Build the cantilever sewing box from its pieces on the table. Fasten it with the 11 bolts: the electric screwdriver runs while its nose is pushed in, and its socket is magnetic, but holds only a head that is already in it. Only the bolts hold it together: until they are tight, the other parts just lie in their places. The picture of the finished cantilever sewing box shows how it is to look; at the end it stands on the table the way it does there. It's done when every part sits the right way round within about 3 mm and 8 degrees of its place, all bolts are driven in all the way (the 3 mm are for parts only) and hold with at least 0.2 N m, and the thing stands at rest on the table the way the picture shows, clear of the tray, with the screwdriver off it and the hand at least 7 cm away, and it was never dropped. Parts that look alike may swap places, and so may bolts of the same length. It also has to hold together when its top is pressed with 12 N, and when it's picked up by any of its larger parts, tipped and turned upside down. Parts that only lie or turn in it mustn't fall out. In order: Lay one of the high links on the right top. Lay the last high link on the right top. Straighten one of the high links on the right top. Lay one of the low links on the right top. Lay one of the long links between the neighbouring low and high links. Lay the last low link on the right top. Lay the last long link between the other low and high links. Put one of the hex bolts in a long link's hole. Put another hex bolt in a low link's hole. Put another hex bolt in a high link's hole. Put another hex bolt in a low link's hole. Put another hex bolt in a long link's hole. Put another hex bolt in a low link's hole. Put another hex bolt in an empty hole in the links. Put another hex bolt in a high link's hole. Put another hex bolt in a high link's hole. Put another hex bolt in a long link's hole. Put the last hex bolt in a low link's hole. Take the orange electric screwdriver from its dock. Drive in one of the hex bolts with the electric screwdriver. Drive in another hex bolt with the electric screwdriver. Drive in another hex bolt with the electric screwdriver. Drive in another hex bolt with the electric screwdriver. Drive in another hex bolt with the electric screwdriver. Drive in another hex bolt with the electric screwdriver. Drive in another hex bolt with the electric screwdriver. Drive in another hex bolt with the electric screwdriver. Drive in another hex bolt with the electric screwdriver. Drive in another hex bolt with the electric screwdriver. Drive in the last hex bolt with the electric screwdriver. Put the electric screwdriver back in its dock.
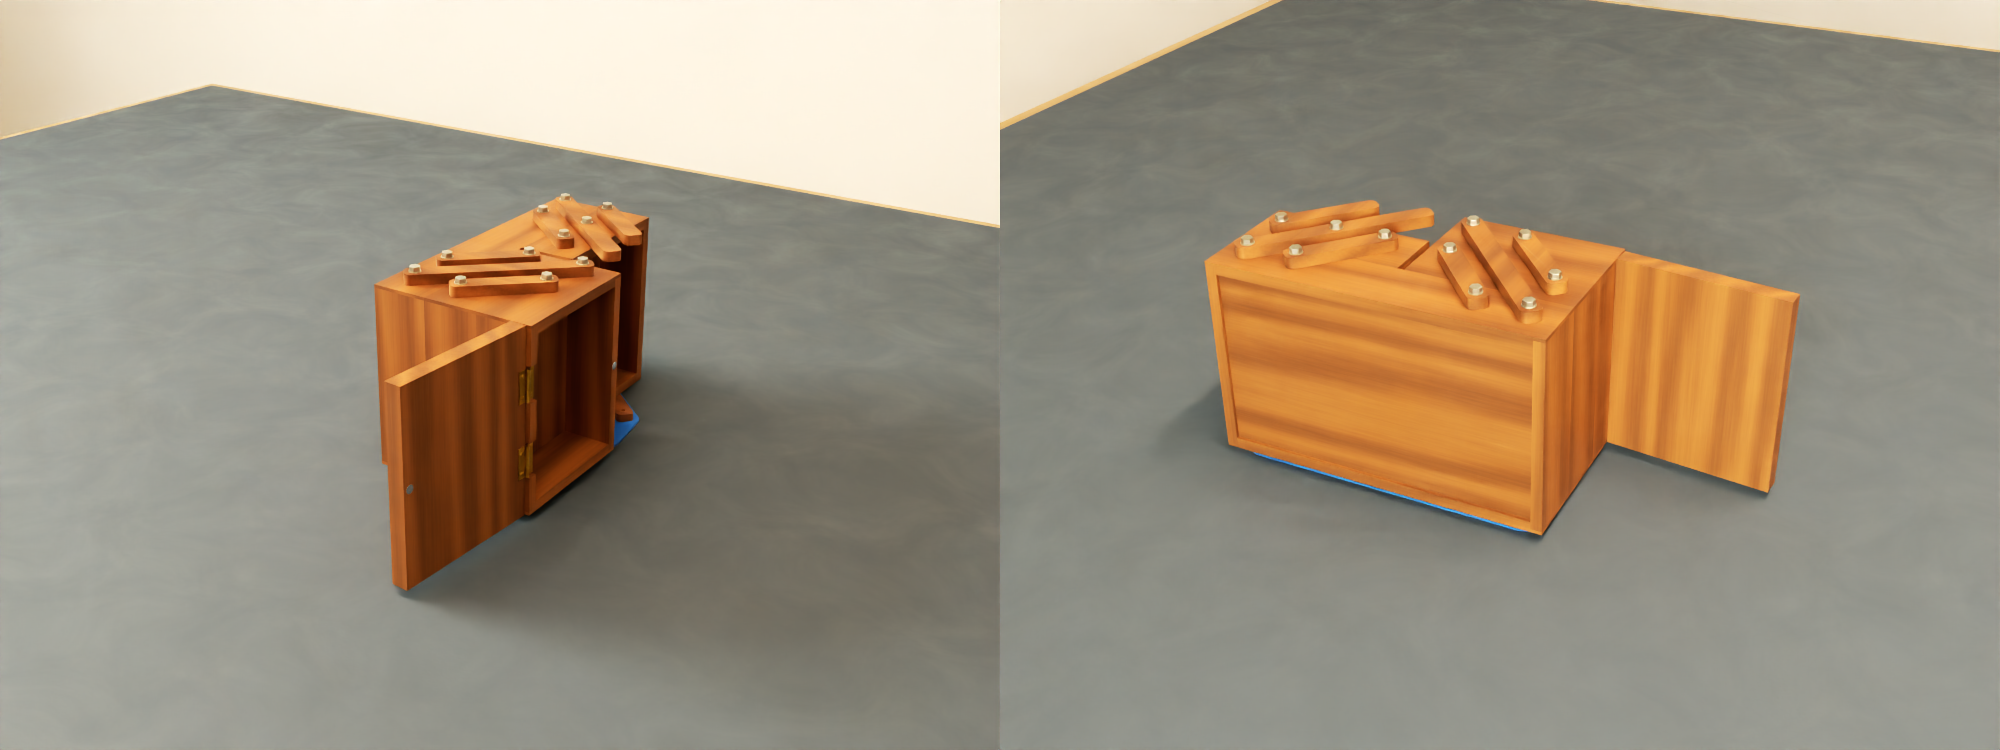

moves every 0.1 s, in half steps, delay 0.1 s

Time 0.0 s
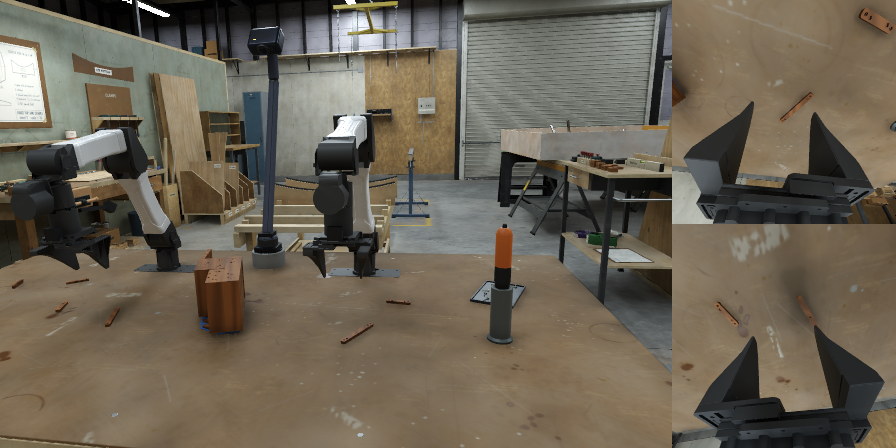C512 R357580513502600501598499482075 L502582488499600502599501484075

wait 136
R498502500
R470522503503488506500
R433548506509472511462
R398568515517458516500
R371584524524448518500
R359588521527446517500
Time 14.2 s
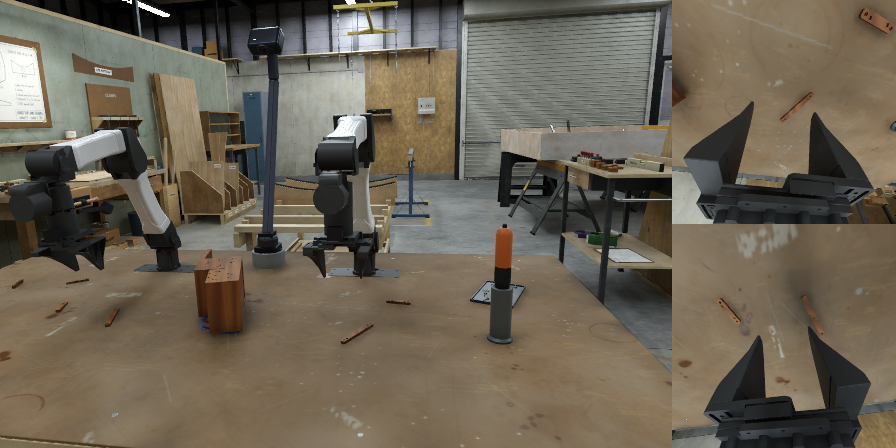C512 R349585514498600505600503492037 L502582488499600502599501484075

R362584511525448516500
R385580509521456510500
R410582514522464506500
R438578514518474504500
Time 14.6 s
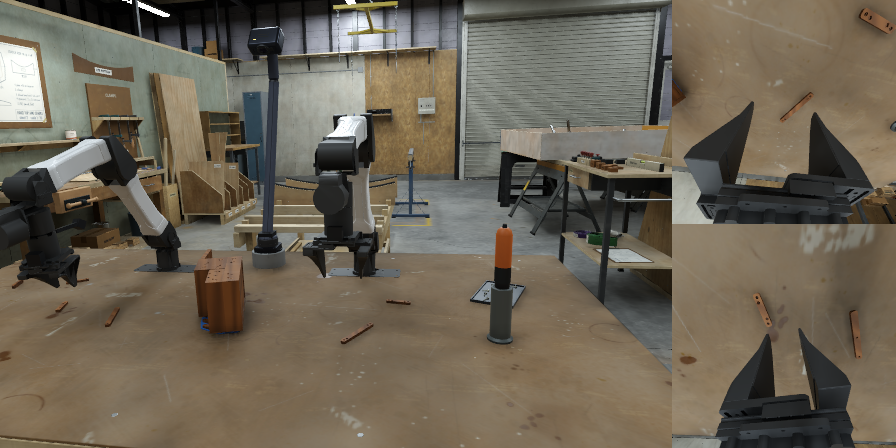C512 R335594516492599514599507509037 L502582488499600502599501484075

R462572515516480501500
R478564516514486499500
R487552511512490499500
R489542509
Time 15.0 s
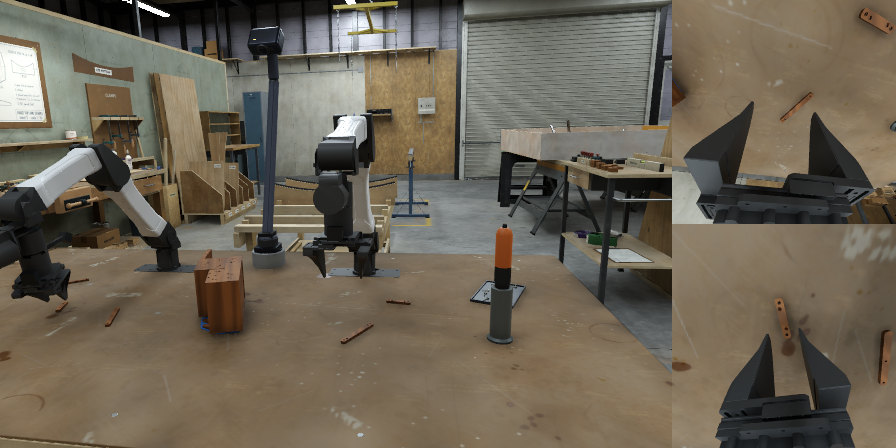C512 R330602518491598519598506517037 L502582488499600502599501484075

R491538509510494501500
R491534511510496501500
R491534513510496499500
R493532513
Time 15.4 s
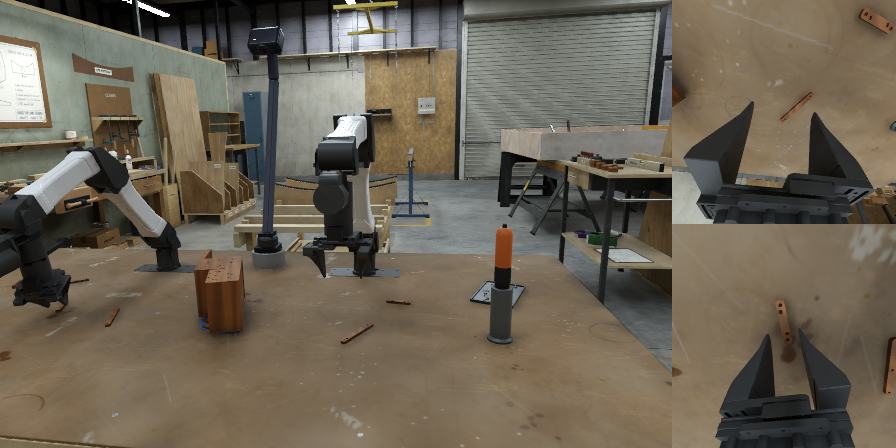C512 R330605518491597521598505519037 L502582488499600502599501484075

R493530511510498499500
R493528511
hold
hold
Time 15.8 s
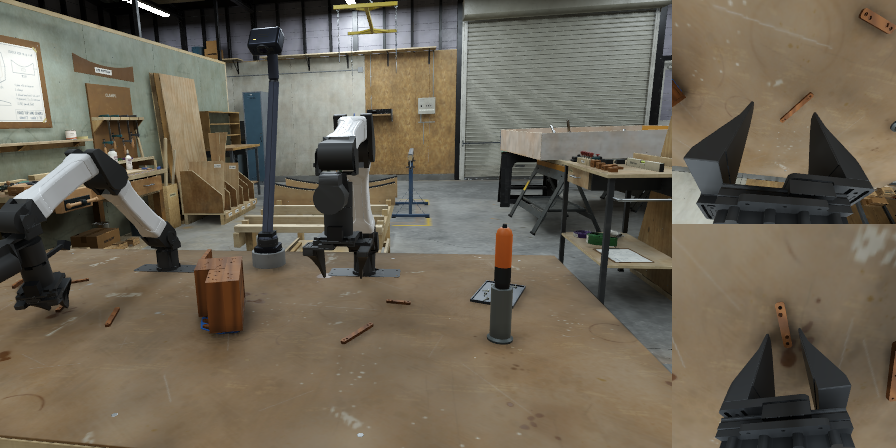C512 R330606519491597522598504519037 L502582488499600502599501484075

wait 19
R493520507
R496508504502498500500
R498494498498500502463
R498490498
R498490498496500502500
R498492498
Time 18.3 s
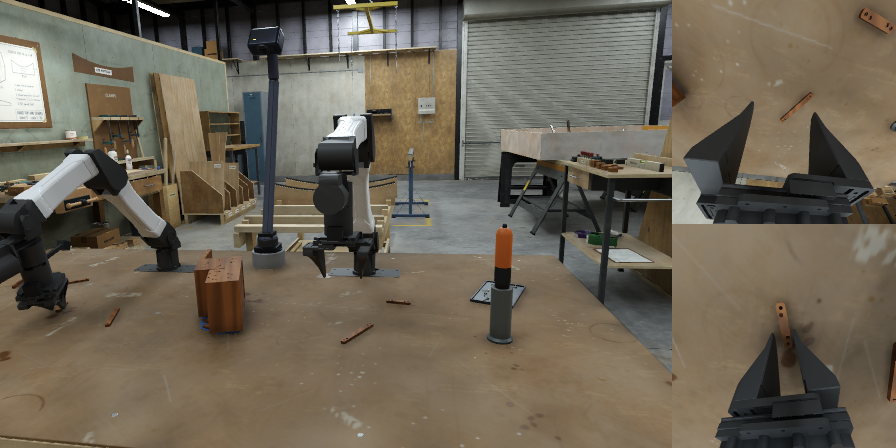C512 R330606519491597522598505519010 L502582488499600502599501484075

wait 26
R498488496 L469484507507482513500
R497480494494500503500 L424460517515460530460
R497474494492500503500 L393418510515432552460
R497468492490500503500 L376374490510410569460
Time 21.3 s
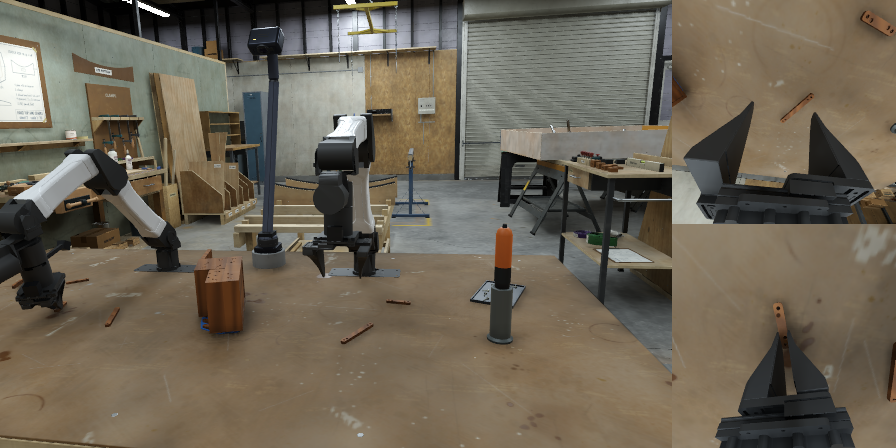C512 R330605519491597522598505519010 L499580489495600503599506489058

R501460492488500501500 L375350482511398581479
R509448493488500497500 L383336481520392588500
R525436486485496493500 L394326476529394593500
R544426476479488490500 L396314470537398600500
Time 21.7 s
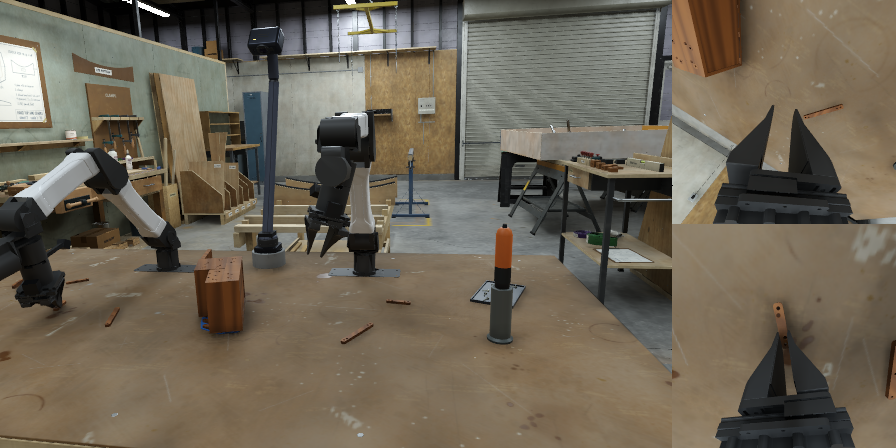C512 R331603518491598520598505519010 L483563485467594500593532520026

R568416462469480487500 L398306472547408603500
R589406448457472484500 L399304481557420604500
R614398438448466481500 L401320485563440596500
R631396436440460476500 L399344485564460586500
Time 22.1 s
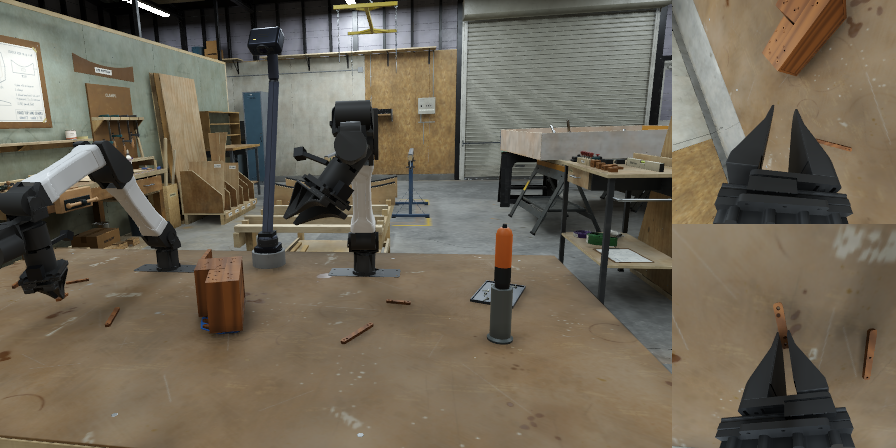C512 R338594514494599509597504525010 L473545482432573492550554568026

R641400435436458472500 L399372487556478571500
R647404431435454470500 L399400487543494558500
R649404430431452467500 L405442487534504543500
R649402428427448465500 L421482487529506529500
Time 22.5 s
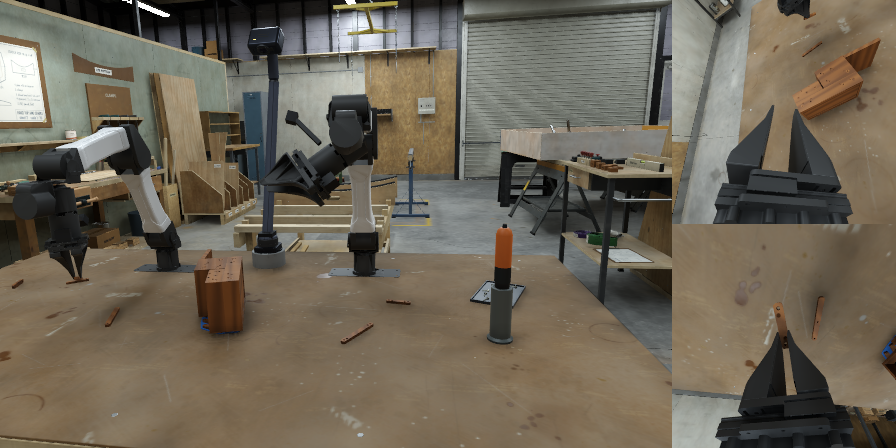C512 R356580506504598482591504541010 L460529482414551497526548584026

R653398432423446463500 L445498491520506520500
R657392434419442460500 L468488503511504513500
R659386436419440460500 L481484508503502508500
R662380441417438462500 L489490509502500502500
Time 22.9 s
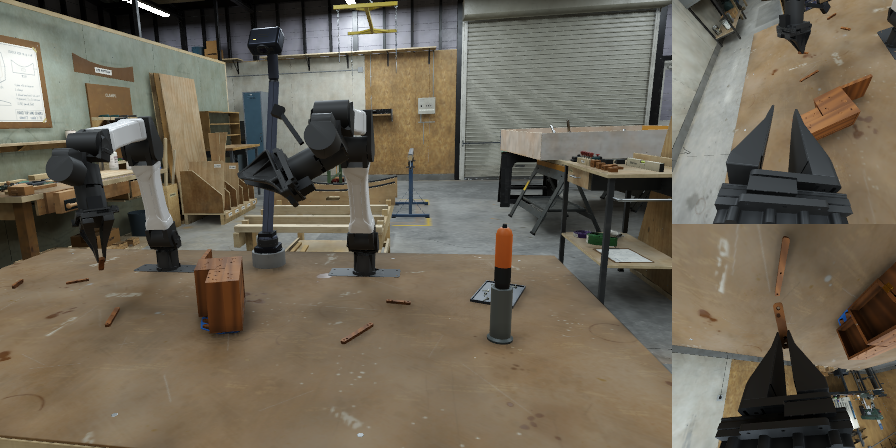C512 R378567498528584454579507561010 L452528481410544504525543587026

R662378443419436462500 L491496507
R660378447421436465500 L493496507
R657390450427436465500
R653404452433436468500
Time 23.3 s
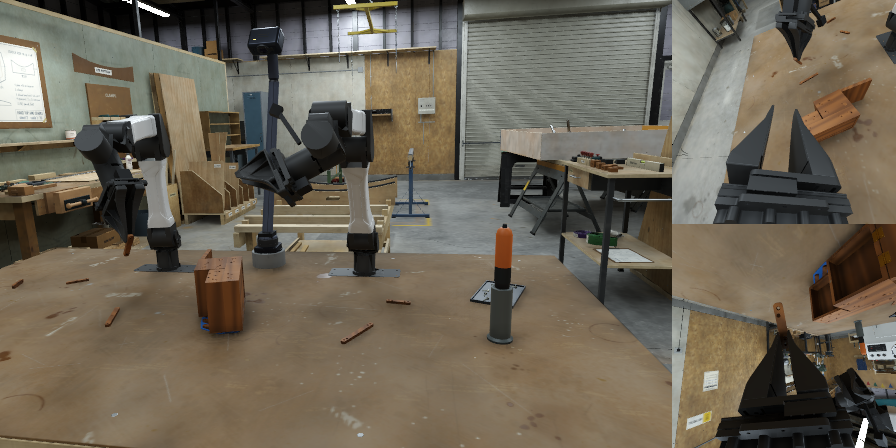C512 R398553491553561441563518576010 L452528481410544504525543587026

R653400458435436470500
R652386462434438472500
R648382466438442474500
R643390469446446477500
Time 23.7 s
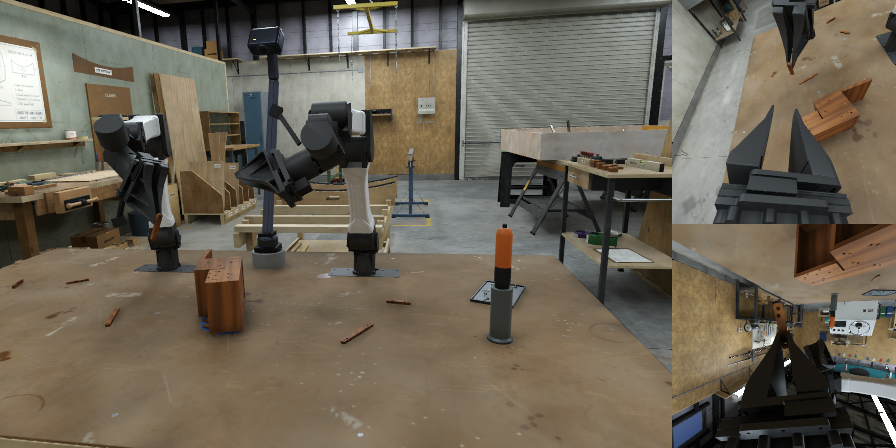C512 R414543488571541444548530583010 L452528481410544504525543587026

R630402468455454482500
R611416470463460485500
R589432474471468489500
R568448478477476492500
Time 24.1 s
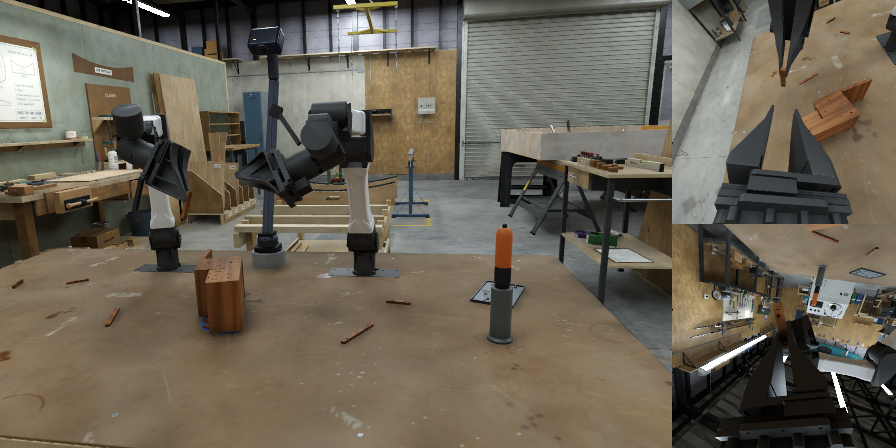C512 R432531483585525454533542584010 L452528481410544504525543587026

R550460483482482494500
R540468486486486495500
R533472489488488497500
R529476491488490497500
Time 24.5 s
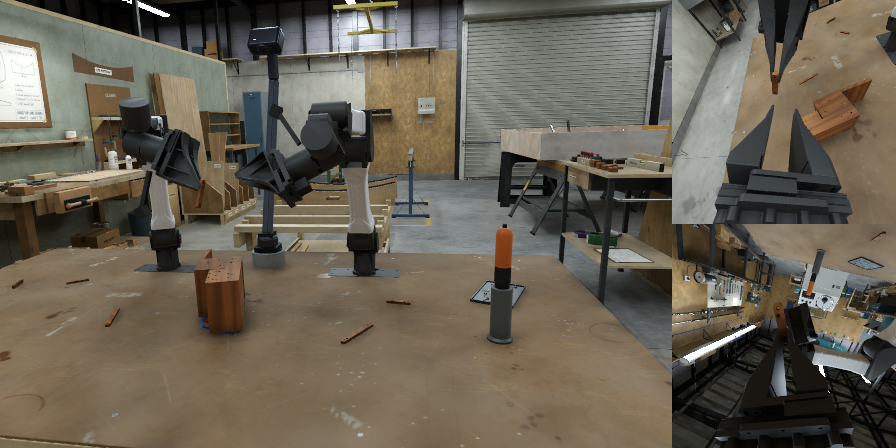C512 R437527482588521457530545584010 L452528481410544504525543587026

hold
hold
hold
hold
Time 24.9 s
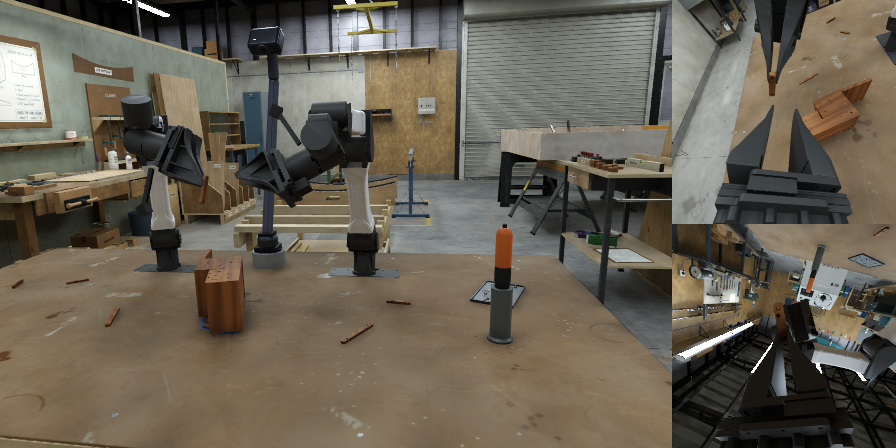C512 R438526481589520458529546584010 L452528481410544504525543587026

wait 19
L496494504
L485508493504498500500
L472524477508498501500
L456532472512498503500
L445540467
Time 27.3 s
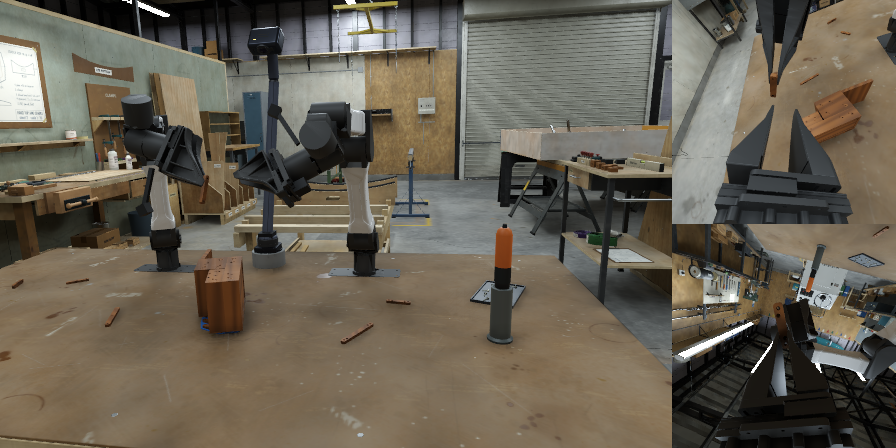C512 R438526481589520458529546584010 L450528481410543504524543587026

L433542466514500503500
L431540467512502503500
L434534472510502503500
L444530477508502503500
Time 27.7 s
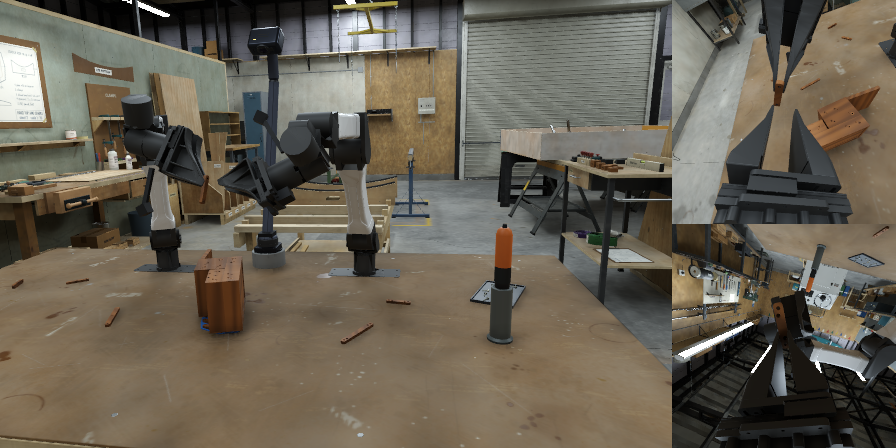C512 R438526481589520458529546584010 L442532478409542507525539589026

L456524480
L467518483506500501500
L475516486
L479516488
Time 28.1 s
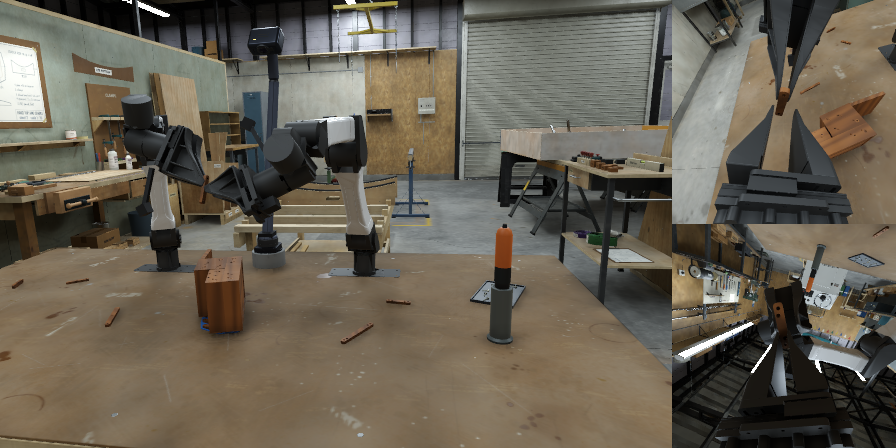C512 R438526481589520458529546584010 L437534477409541509526537589026

hold
hold
L489512489
hold
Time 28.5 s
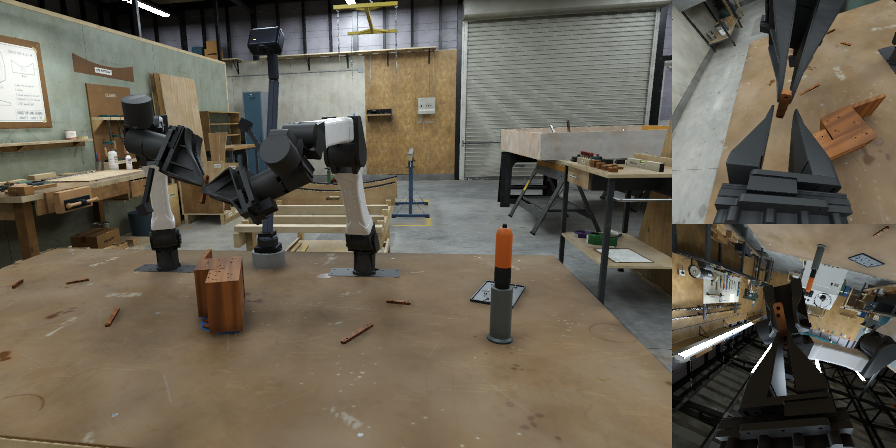C512 R438526481589520458529546584010 L436534477409540509526537589026

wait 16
L495512487500496496500
L498512484497492494500
hold
L498510484
hold
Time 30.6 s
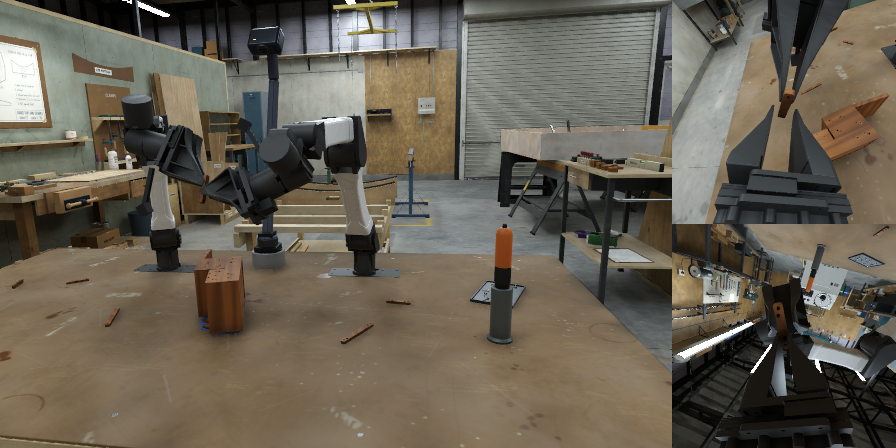C512 R439526481589520458529546584010 L436535476409542507524538589026

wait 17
L498504496
L498504498500498500500
L498502498500500500474
hold
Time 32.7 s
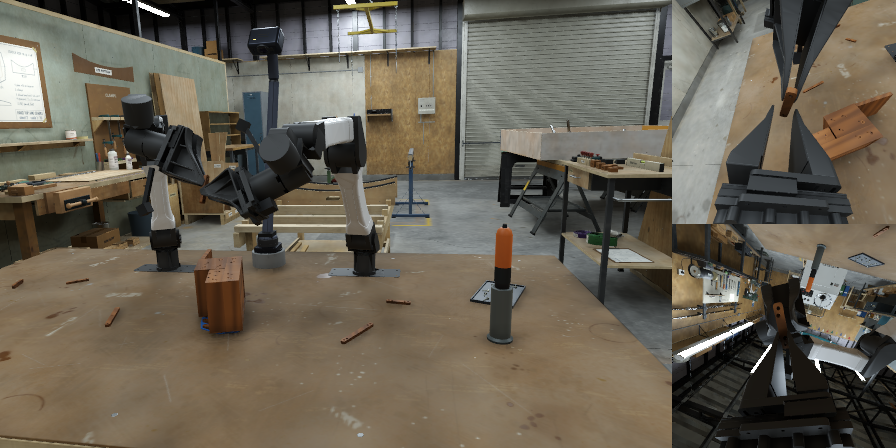C512 R439526481589520458529547584010 L436535475410542507524538589017

hold
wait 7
R514494497496494498515
hold
hold
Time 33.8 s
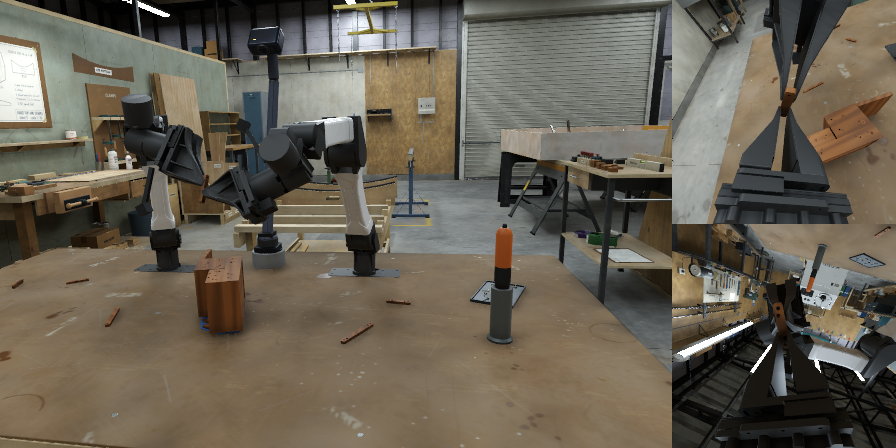C512 R439526481589520458529547583025 L436535475410542507524538589009

hold
hold
hold
hold
hold
hold
hold
hold
hold
hold
hold
hold
hold
hold
R513494495
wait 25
R510494497
R495500508498494500500
R474508520504494502500
R455512534508492505500
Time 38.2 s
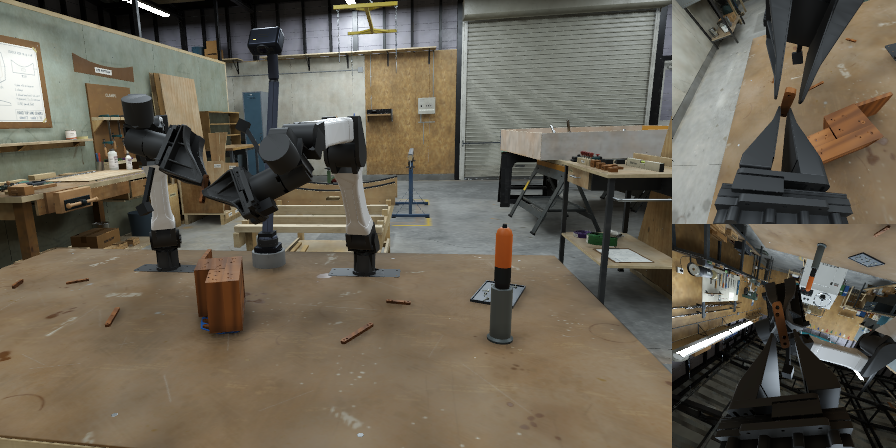C512 R438525481589519459528547584025 L436535475410542507524538589009

R437512550512492505500
R412504562516496505500
R399486573518500502500
R398468585524506496500
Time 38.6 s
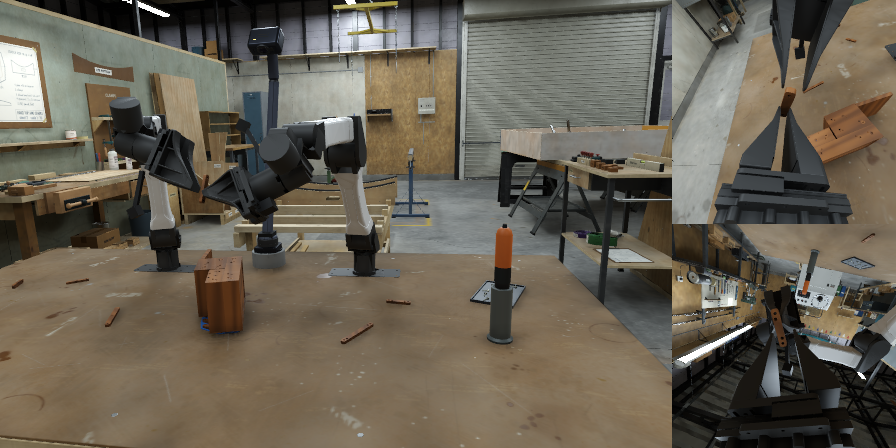C512 R428528485588524459528543586025 L436535475410542507524538589009

R401462595533512491500
R410450602541524488500
R418438607546536484500
R441436615554540479500
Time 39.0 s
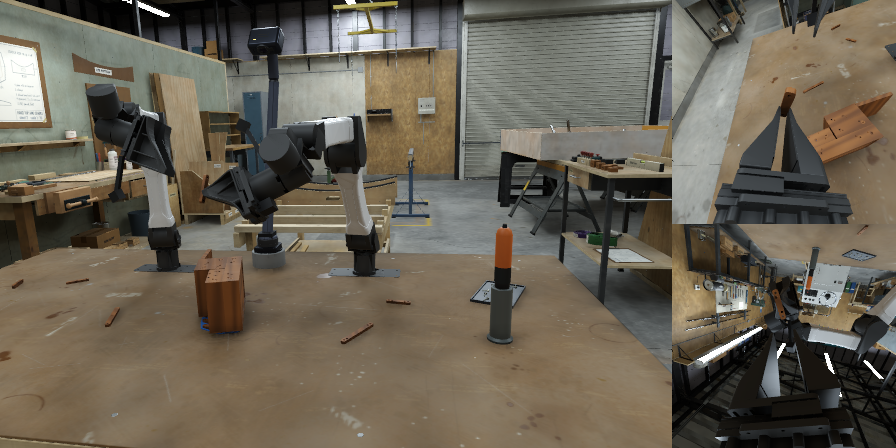C512 R413519496584525453539531587025 L436535475410542507524538589009

R466438623559542475500 L500502500
R483450617563544474500 L512496503496500500500
R492466604565544474500 L527490509490500499500
R497500574573544475500 L539502508471500487500
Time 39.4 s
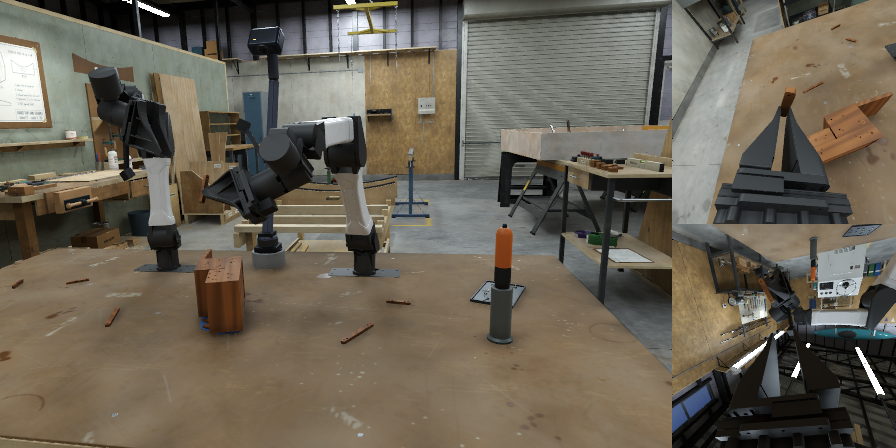C512 R411511511579528445555506583025 L437535475410542506524539589009

R504536543580544477500 L549520509450498471500
R505566514586544482500 L543546532432508453500
R508584499588544486500 L528566569421524440500
R510598483587544490500 L508570589414542432500
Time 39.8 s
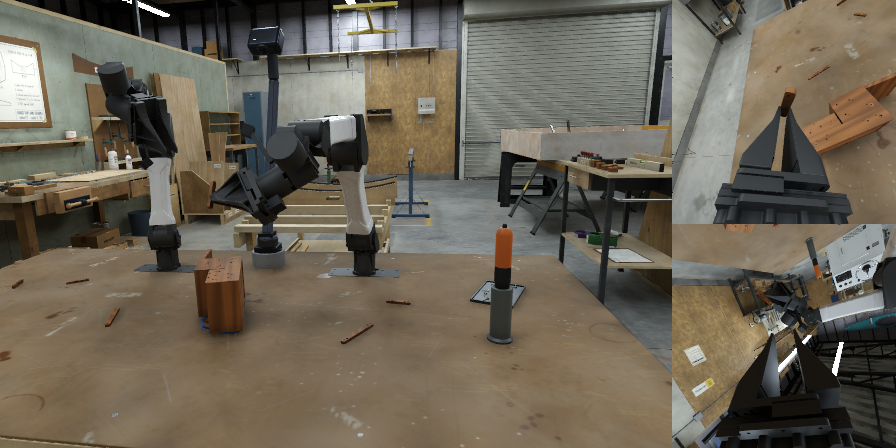C512 R412515514574538444566479573025 L441539477415553498530552580009

R512608477587544494500 L495568594406556427500
R510614475587544498500 L488566587405568425500
R510618475584542500500 L495564574405574425500
R508622475582542504500 L503572555407578425500
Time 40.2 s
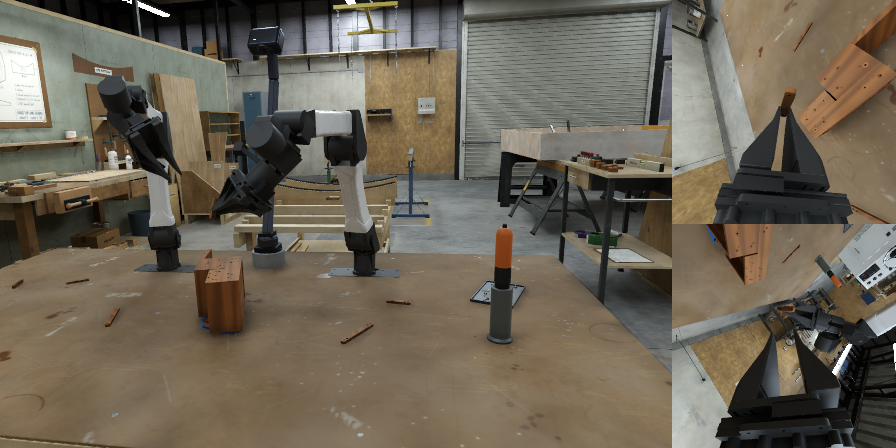C512 R414533509565558452576452545025 L436550491435576493568562539009

R508630479582542506500 L504576539411584425500
R505646484581542510500 L499580528412588428500
R505662492581540514500 L494582524414590430500
R500664496573538515500 L486570521416588436500
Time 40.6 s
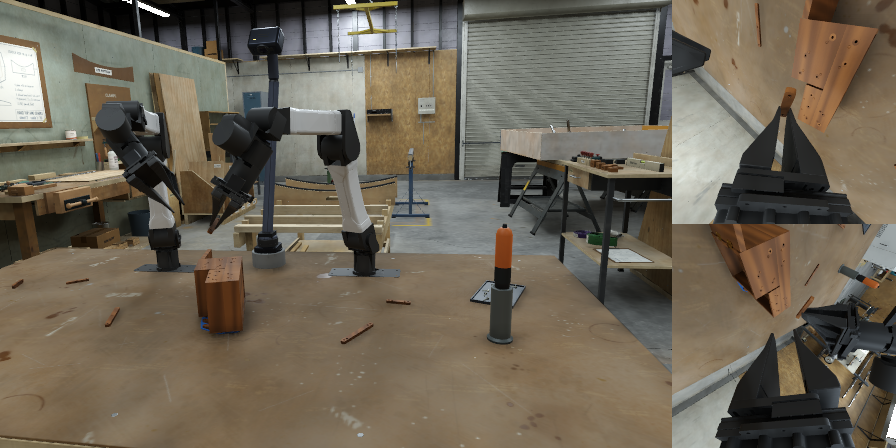C512 R415549506558573463581444518025 L434558498452586484588548493009

R496666500565536516500 L478550522419584444500
R481662506555532517500 L476548522428574453500
R469650507545530516500 L478552522441562460500
R463620513531524513500 L486552519457548468500
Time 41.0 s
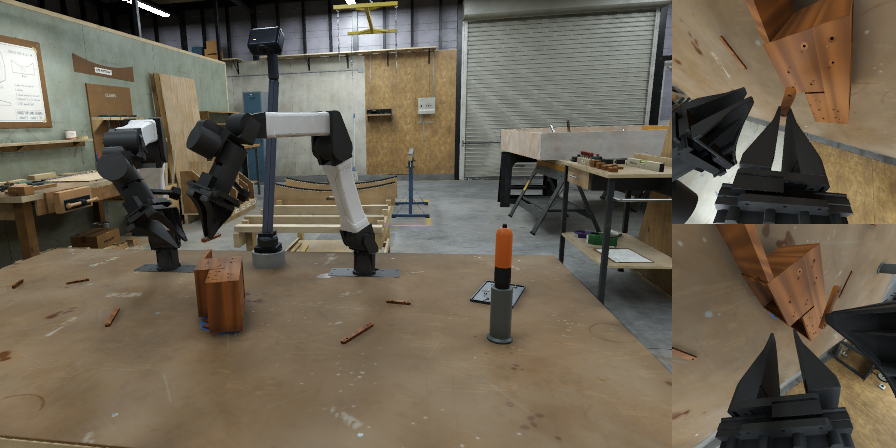C512 R413573508548586481586450489025 L429567506465589472583516447009

R464590521519520508500 L493546513468534477500
R465566527509514507500 L497536506477522486500
R469548527505508507500 L500526500485514493500
R478524520 L504514496488508495500
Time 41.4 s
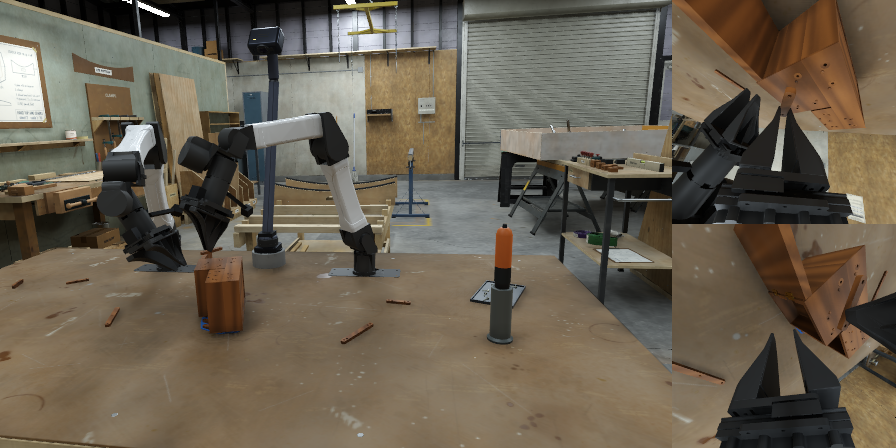C512 R410584513544589488586454480025 L428574509469590470578505437009

R487500505492502503500 L505504494
hold
hold
hold
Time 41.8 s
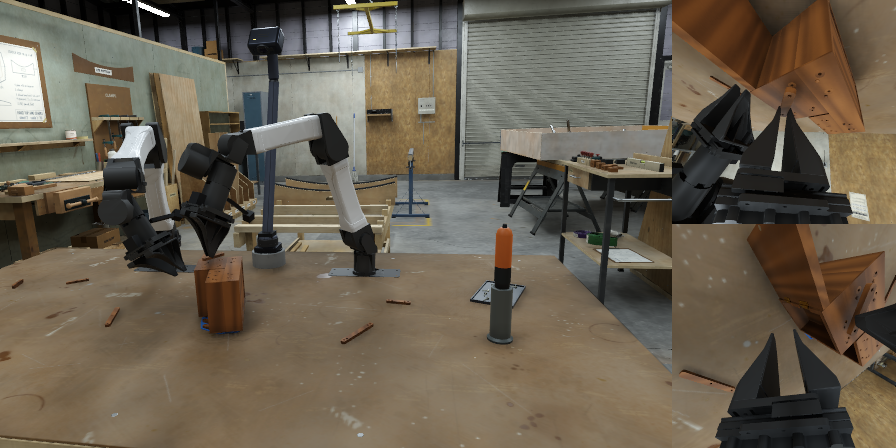C512 R409585514544589487587454480025 L429576508471590469577503437009

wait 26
L502498500496504500500
L506518503501504494500
L510530505505504490500
L510532503
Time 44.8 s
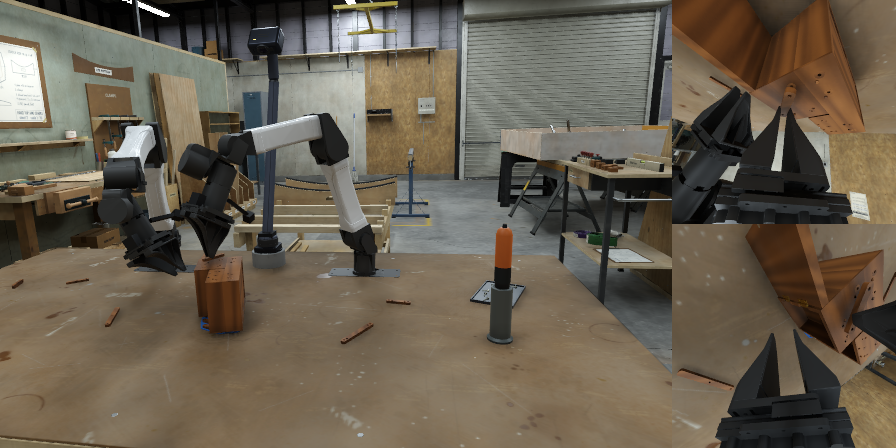C512 R409585514544589487587454480025 L429576508471591469577503436009

hold
L508532503
L506532503
L500530502
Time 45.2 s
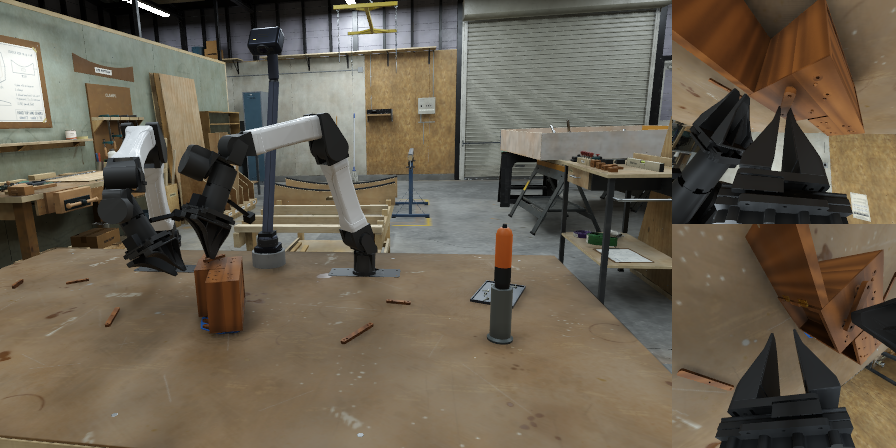C512 R409585514544589487587454480025 L430577508472591469577503436009

L498526498
L501528494501504492500
L501530494
L496530500505506494500
L490530503506506499500
L486530505508502501500
L486530499506498501500
L491530489500494498500
L496528484496494496500
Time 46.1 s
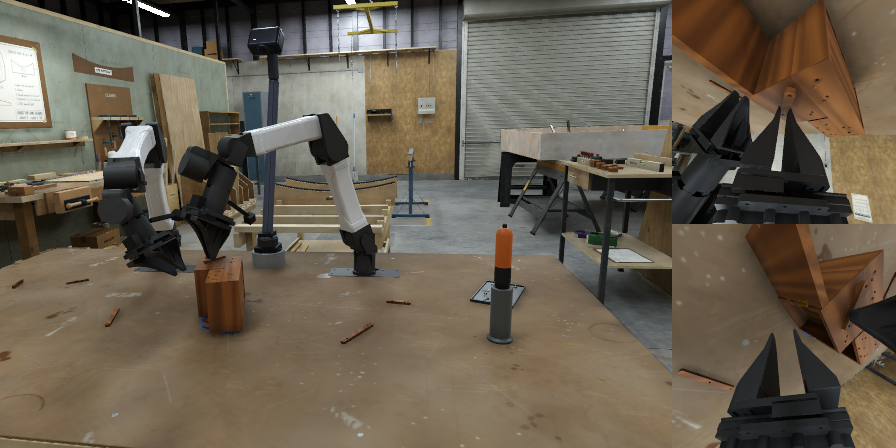C512 R409585514544589487587454480025 L429577509471591470577503436009

L496528480495500493500
L491528485496504496500
L484524497502508500500
L478524504506508505500
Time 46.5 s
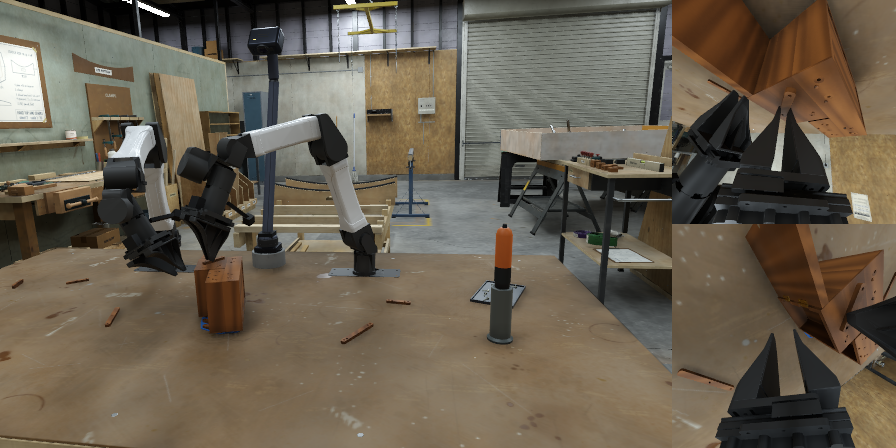C512 R409585514544589487587454480025 L429578508472591469577502436009

L474522504507504507500
L484528504508500503500
L507538507509496491500
L521546512512498483500
L522550518514502481500
L520548518
L515540513511502487500
L511536509509500489500
L511534509
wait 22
L511534509509500489514
L511534509509500489511
hold
hold
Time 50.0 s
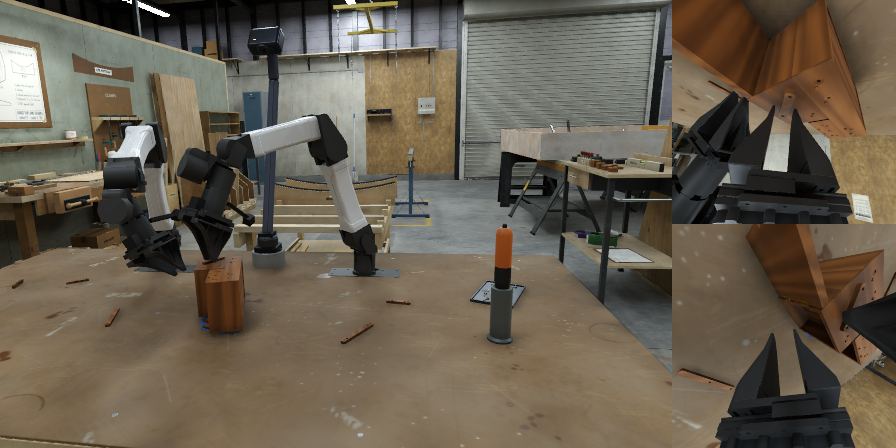C512 R409585514544589487587454480025 L429578508472591469577502436020

hold
hold
hold
hold
hold
hold
hold
hold
hold
hold
hold
hold
hold
hold
hold
hold
hold
hold
hold
hold
R492494495494500501500
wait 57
R488494497494502501500 L509530509
R464500503491508507500 L506506505502500496500
R429506509489518515540 L502480502498500504500
R385512525488530523540 L502470500495500506500
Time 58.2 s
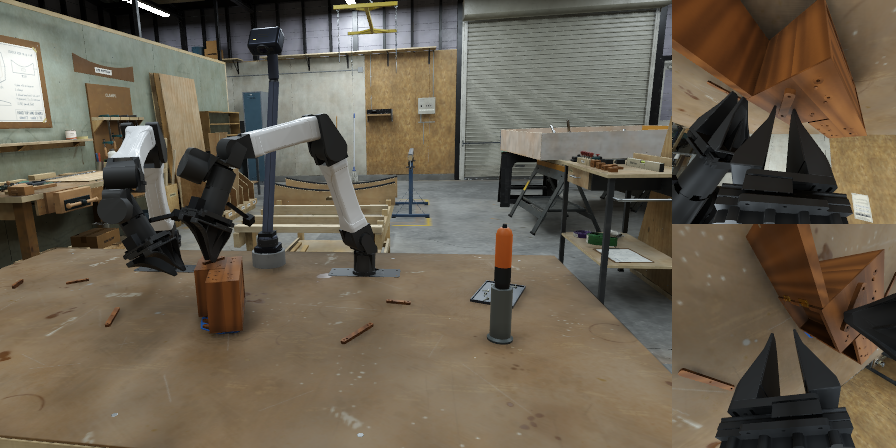C512 R408585514544589486586454479025 L429578508472591469577502436020

R352510540485538531540 L502468500
R333508551485544537522 L512472505502506502500
R324508558486548541500 L521476508508512497500
R323512562488552543500 L530450505508524501500
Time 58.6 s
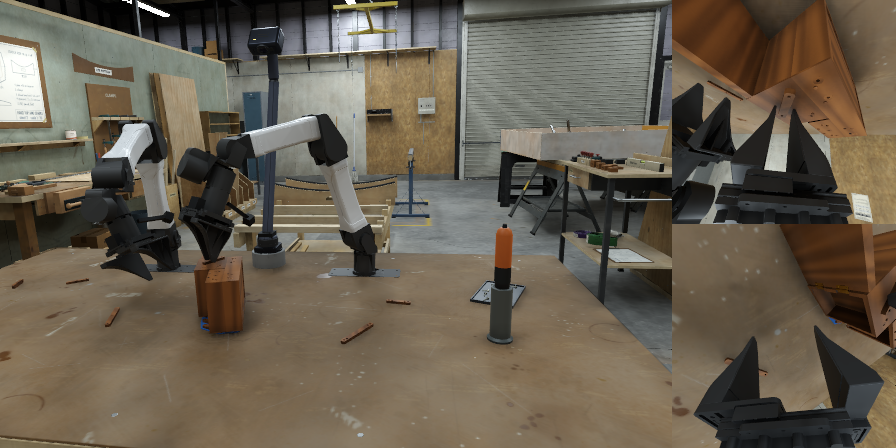C512 R390587521531593478586463464075 L429578508472591469577502436020

R323514564490554545500 L538420500505538509500
R327516564494556546500 L554412481499548516500
R329512564496558548500 L575416467496556524519
R331510565498560548500 L600428457491560527500
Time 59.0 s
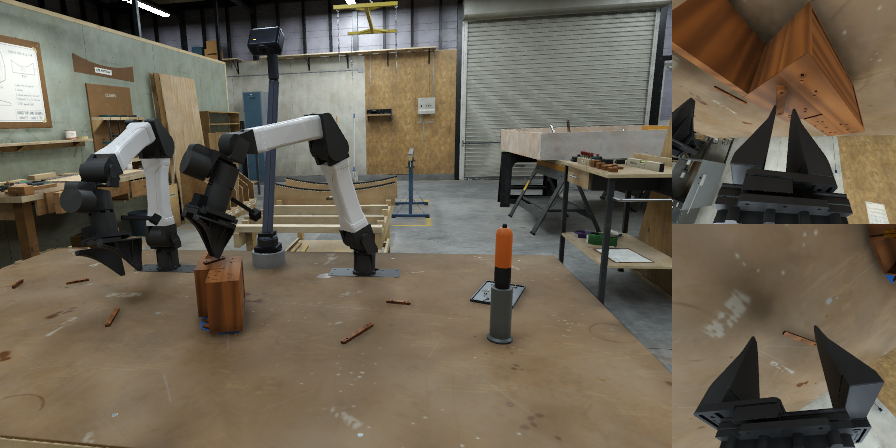C512 R366588531507595470578476442075 L434573507468592477569505428020

R331506567500562548500 L619452455491562527500
R331506569500564546500 L630478458490560525500
R331504569502566544500 L630490460486558525500
R331500565504564541500 L626488458481548526500
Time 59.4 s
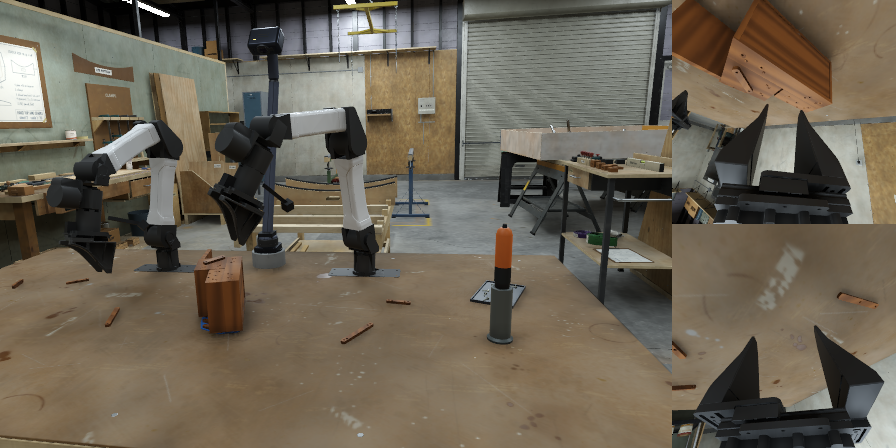C512 R341590541477594473558491419075 L455567498454587482552510415039

R334496557505562537500 L623480455479536526500
R352494555505556531500 L612474462480522524500
R373498550506548523500 L599476473484512519500
R398498541504538516500 L577482489491506513500
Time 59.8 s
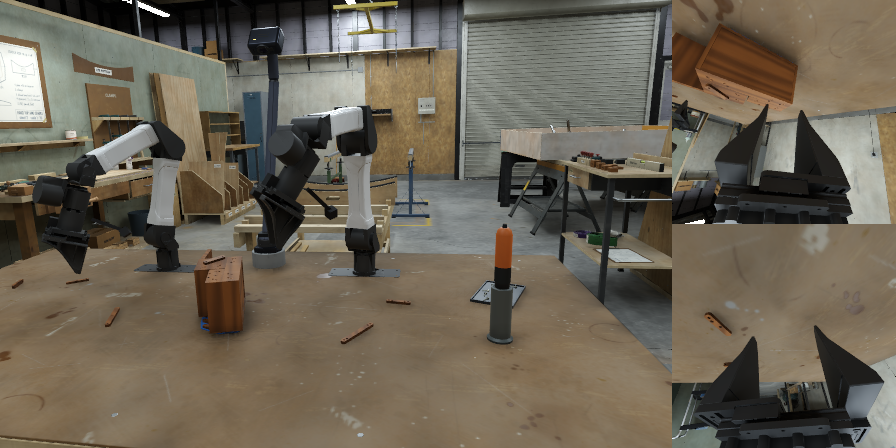C512 R321590551460591486534500406075 L474565490445581479545508411039

R417494526501530512500 L556488501495504510500
R436492516499522512500 L533492511497504506500
R449492509499516510500 L515494515
R459492504
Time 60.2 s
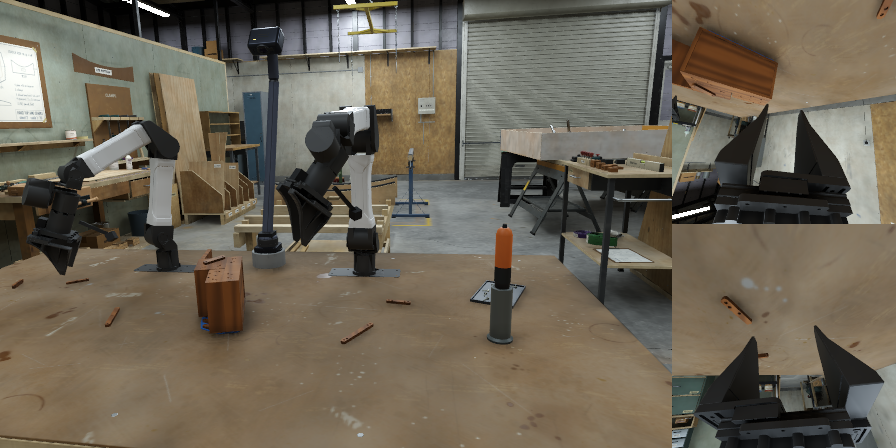C512 R313591556456590492523503403075 L481564488444579477546506411039

R466492501499510508500
hold
hold
hold
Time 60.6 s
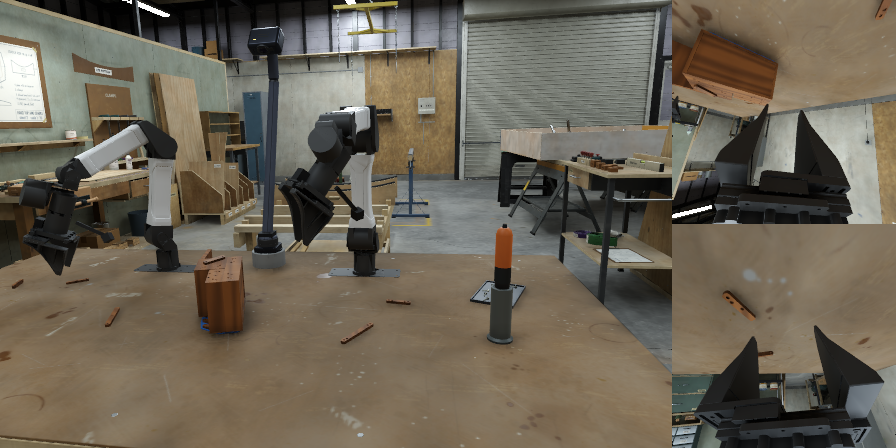C512 R312591556455589494521504402075 L481564488443579477545506411039

hold
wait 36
R484496501500500502500
R503514528514474479500
R523534558526450456460
